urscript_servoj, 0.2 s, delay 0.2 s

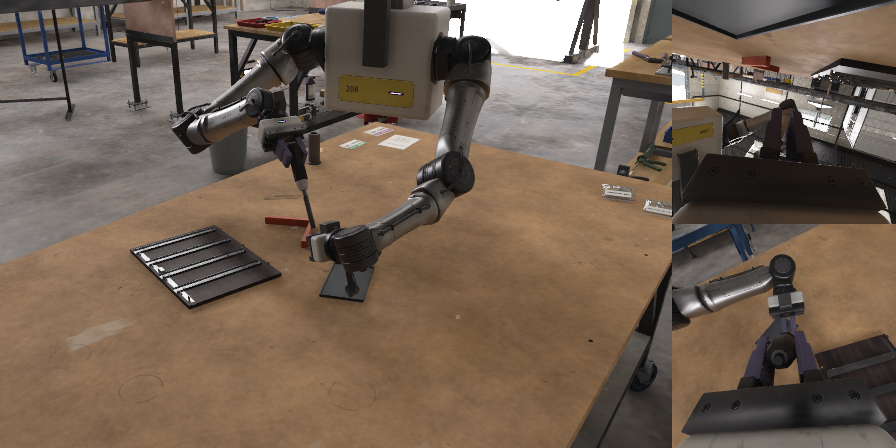R joints 44 40 -50 130 42 -57 24, 482 -60 254, 57 68 -45, 76 -64 0, 27. L joints 53 6 -44 42 105 -105 79, 554 24 93, -61 -71 -36, 76 -65 0, 10. Torso joints 313. Base. Camera 1660 472 705, -85 -31 -43, -35 94 2
servoj([0.7627, 0.6904, -0.8710, 2.2621, 0.7406, -0.9915, 0.4186]) # right
rq_move(182) # right
servoj([0.9337, 0.1121, -0.7761, 0.7363, 1.8356, -1.8249, 1.3819]) # left
rq_move(228) # left
set_torso([0.313])
set_base([0.000, 0.000, 0.0000])

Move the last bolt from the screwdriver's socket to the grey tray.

servoj([0.7614, 0.6906, -0.8703, 2.2626, 0.7386, -0.9897, 0.4189]) # right
rq_move(255) # right
servoj([0.9394, 0.1777, -0.8469, 0.9460, 1.7204, -1.7384, 1.4914]) # left
set_base([0.000, 0.000, 0.0001])
